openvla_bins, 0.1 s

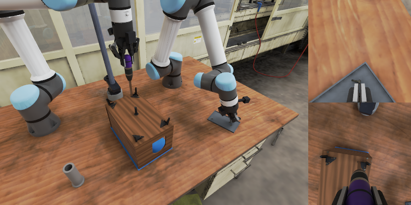R -114 -181 656, 2 77 64, 71 -46 53, 34. L 415 87 827, 43 64 64, 22 62 -76, 1. Camera 1394, -2 -77 -64

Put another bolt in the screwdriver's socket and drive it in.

128 128 128 128 128 128 71 128 125 126 128 128 128 0
